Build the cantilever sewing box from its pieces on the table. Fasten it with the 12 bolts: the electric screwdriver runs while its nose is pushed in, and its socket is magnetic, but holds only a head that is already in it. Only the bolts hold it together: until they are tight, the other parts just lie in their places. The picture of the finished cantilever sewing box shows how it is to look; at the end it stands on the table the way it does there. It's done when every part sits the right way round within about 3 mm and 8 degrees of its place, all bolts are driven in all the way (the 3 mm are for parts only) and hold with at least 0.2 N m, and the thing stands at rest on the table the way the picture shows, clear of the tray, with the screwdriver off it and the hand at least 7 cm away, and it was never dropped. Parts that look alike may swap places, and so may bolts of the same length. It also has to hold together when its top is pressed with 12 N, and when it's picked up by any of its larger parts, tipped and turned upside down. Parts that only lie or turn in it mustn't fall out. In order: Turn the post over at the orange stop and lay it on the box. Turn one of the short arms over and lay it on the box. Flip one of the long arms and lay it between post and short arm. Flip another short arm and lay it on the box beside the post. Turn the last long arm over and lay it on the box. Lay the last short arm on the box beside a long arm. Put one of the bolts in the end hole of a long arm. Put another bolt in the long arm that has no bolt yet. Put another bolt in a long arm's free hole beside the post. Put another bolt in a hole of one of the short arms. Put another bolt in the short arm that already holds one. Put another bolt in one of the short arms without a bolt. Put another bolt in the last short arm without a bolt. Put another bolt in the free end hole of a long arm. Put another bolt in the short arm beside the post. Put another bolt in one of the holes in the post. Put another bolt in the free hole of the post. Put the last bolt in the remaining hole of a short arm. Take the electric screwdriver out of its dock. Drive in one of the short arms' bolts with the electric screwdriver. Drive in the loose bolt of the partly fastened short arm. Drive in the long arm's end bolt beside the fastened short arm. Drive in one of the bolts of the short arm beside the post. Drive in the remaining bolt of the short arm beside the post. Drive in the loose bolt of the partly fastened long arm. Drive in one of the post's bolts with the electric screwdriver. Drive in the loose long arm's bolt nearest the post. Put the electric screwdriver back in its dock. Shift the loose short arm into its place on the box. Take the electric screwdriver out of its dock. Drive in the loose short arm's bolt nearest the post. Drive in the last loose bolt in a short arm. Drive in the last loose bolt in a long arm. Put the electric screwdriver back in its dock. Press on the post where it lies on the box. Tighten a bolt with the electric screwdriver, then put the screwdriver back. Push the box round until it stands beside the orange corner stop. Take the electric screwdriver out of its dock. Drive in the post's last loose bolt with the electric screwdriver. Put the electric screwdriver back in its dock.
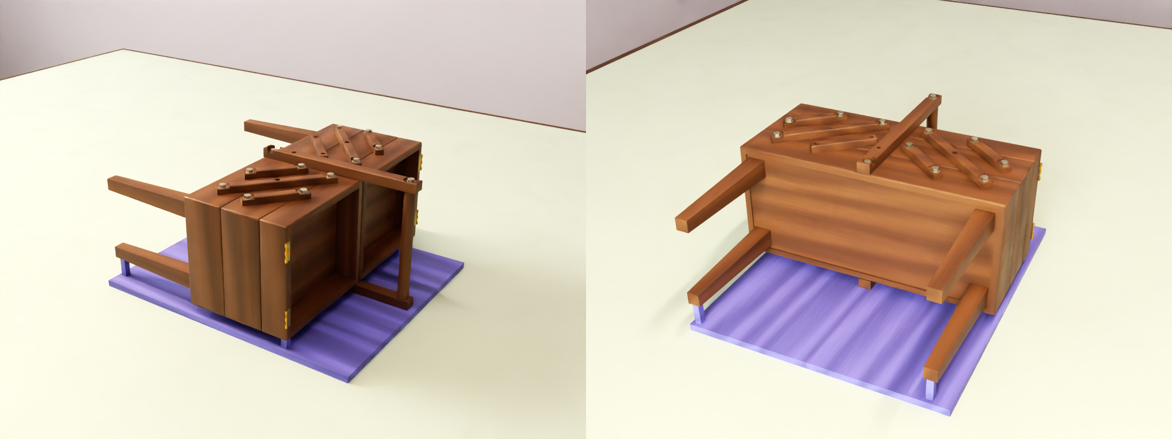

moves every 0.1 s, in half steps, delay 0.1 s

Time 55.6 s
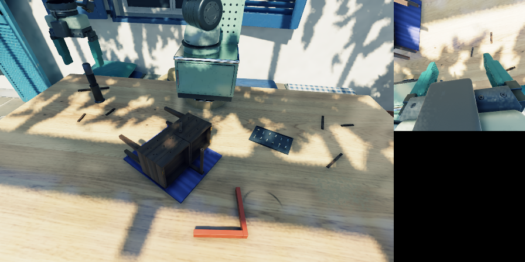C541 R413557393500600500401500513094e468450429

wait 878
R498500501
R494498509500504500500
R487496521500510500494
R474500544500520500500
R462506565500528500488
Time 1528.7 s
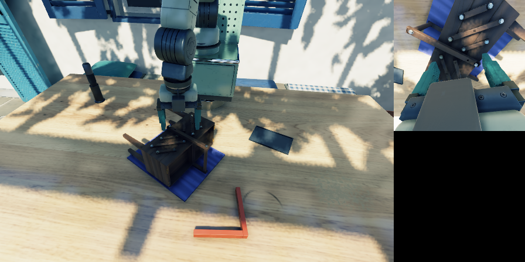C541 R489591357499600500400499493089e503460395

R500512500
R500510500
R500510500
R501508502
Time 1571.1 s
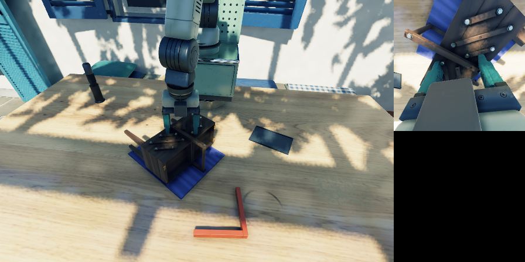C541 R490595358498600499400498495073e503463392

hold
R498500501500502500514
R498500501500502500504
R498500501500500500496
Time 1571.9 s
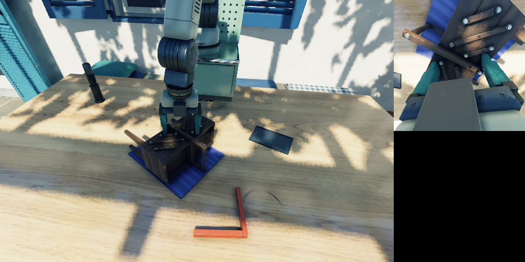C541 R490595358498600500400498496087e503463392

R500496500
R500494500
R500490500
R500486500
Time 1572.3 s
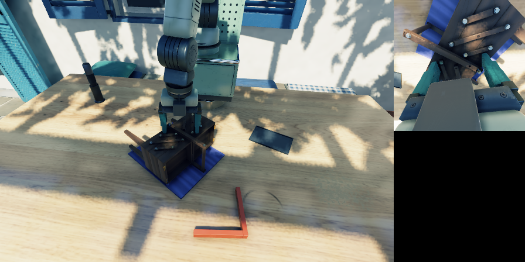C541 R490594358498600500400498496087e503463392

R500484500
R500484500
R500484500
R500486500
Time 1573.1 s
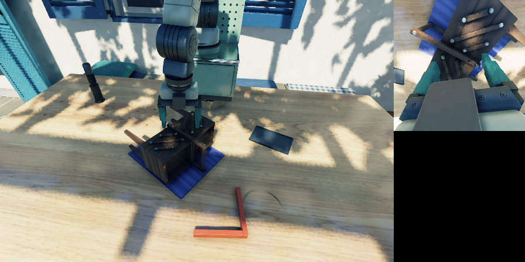C541 R490589358498600500400498496087e504459396

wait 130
R498500501500496500503
R494500499500490500500
R489500498500478500494
R482500498499464498500
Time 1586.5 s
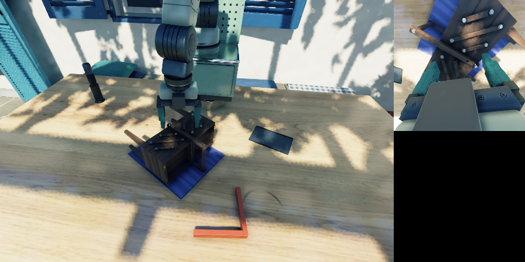C541 R489589358498600500400498491090e504459396

R477500498501452497485
R473498499502446499500
R472500497500442500496
R472500497499442498500e468502502
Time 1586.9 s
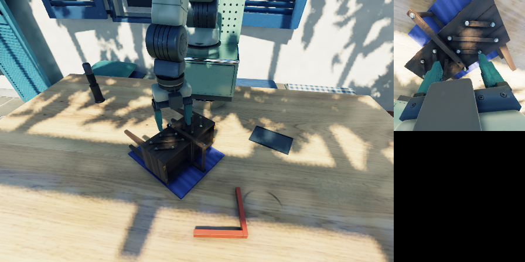C541 R484589358499600500409499458071e497459396

R473500499501446497496
R477500498502454499500
R482502498500466500500
R490504500500480500500
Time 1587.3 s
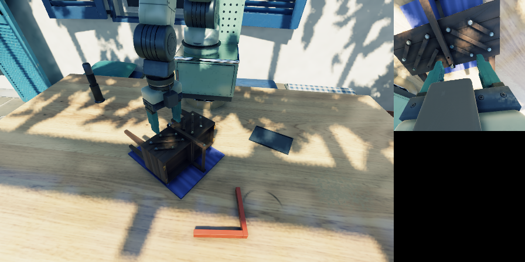C541 R479589357500600500430500428067e490460397

R496504501500490500500
hold
hold
hold
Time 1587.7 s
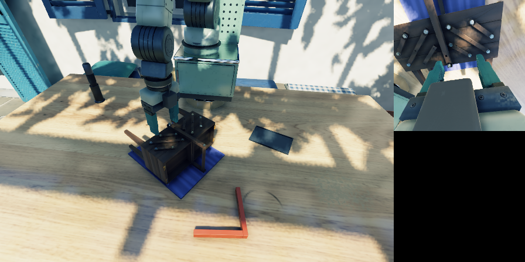C541 R478589357500600500435500424067e488460397

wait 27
R500502500
R500504500
R500508500500500500503
R500510500
R500512500
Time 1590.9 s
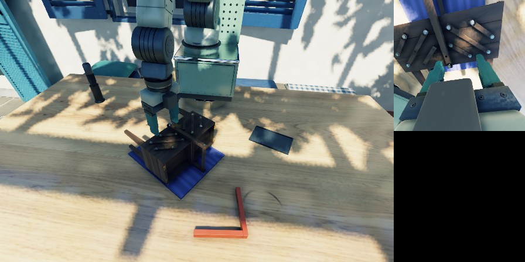C541 R478590357500600500435500424067e488461396

R500512500498500501497
R500512500
R501510502500500500500
R500508500
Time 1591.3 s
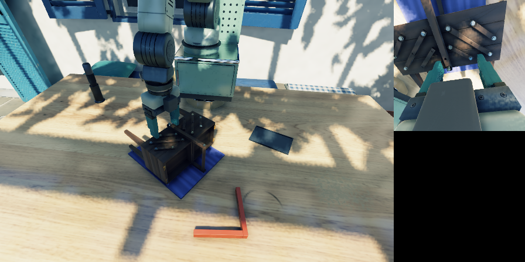C541 R478593357500600499435499424066e488462395

R500508500
R500506500
R500504500
R502504499
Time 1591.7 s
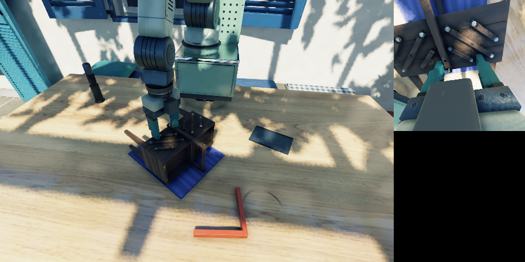C541 R478594357500600500435500424066e488463394

hold
R500502500
hold
hold
hold
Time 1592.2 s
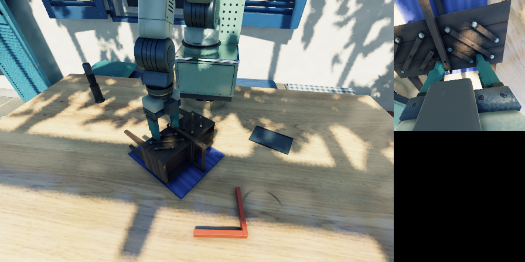C541 R478595357500600500435500424066e488464393

hold
hold
hold
hold
hold
R500500500500500500491
hold
hold
hold
hold
hold
R500500500500500500507
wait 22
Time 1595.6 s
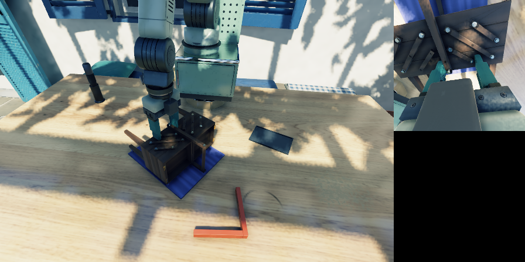C541 R478595357500600500436500423060e488464393

hold
hold
hold
R500500500500500500505
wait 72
R500500500500502500490
hold
hold
hold
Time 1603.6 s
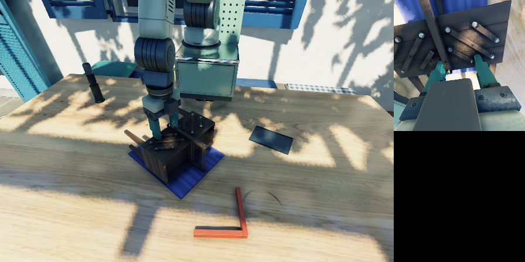C541 R478595357500600499436500423060e488464393

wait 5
R500500500500500500504
hold
hold
R500500500500500500490
hold
hold
hold
hold
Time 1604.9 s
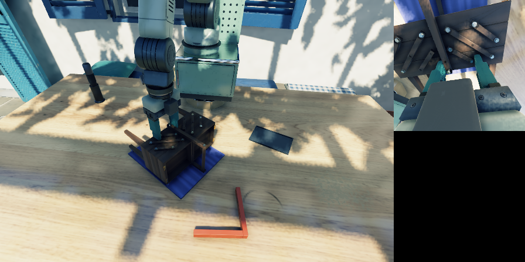C541 R478595357500600499436499423060e488464393

hold
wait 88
R500500500500502500514
R500500500500502500507
hold
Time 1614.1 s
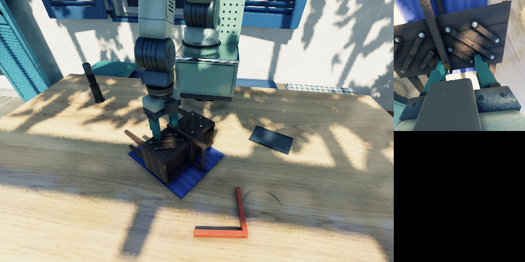C541 R478595357500600499436499423060e488464393

hold
hold
R500496500
R500492500
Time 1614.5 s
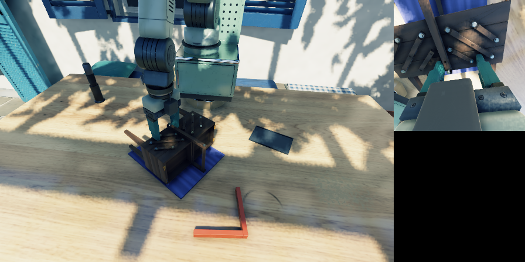C541 R478595357500600499435499424067e488464393

R500488500
R500484500
R502480499
R505480497502502499494
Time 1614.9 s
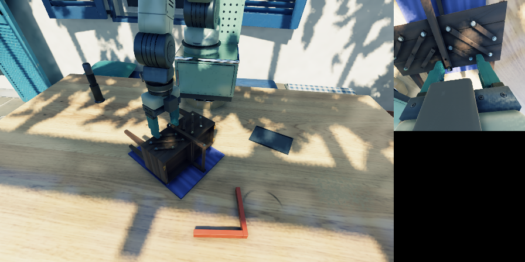C541 R478592357500600499435499424067e488462395

R515482490500504500500
R529488483500508500484
R548492475500512500500
R559498470500514500488
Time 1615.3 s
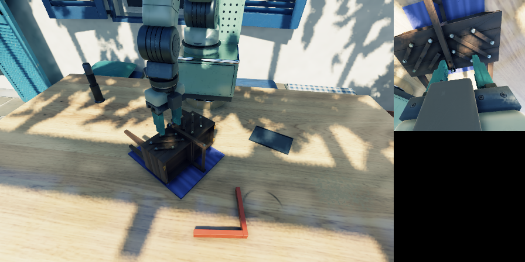C541 R482589355500600499432500427051e491460396

R564498466500516500500
R567498464500518500490
R566498462500518500500
R564500466500516500494
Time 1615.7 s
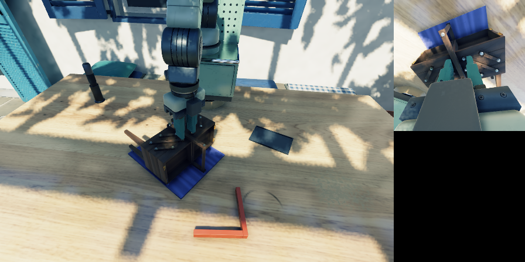C541 R496588348500600499424500435029e500462393

R555502470500514500500
R545502477500512500500
R528504484
R513504494
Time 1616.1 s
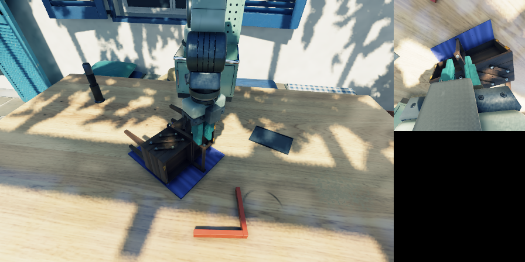C541 R507589342500600500418500443023e509464391

R502504499
R502502499500500500503
hold
hold
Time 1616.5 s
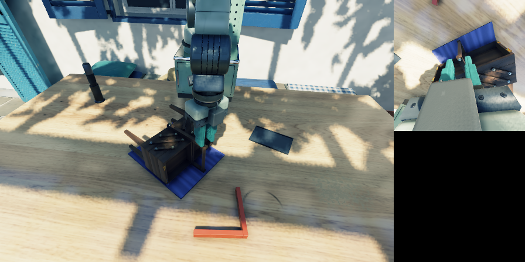C541 R508589342500600500418500443026e510465390

R498498501500500500496
hold
R500500500
hold
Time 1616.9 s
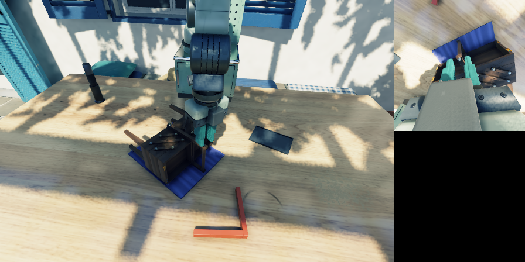C541 R507589342500600500418500443022e510465390

hold
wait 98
R500500500500502500503
R500502500
R500506500500502500490
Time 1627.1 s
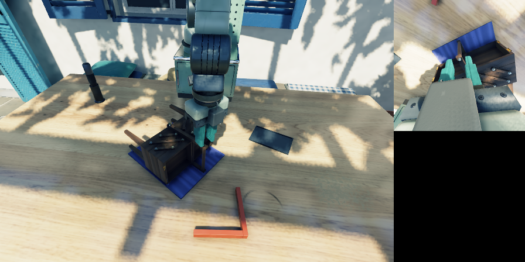C541 R507589342500600500417500444025e510465390

R500510500500502500500
R500512500499504498488
R500512500499504498500
R500510500
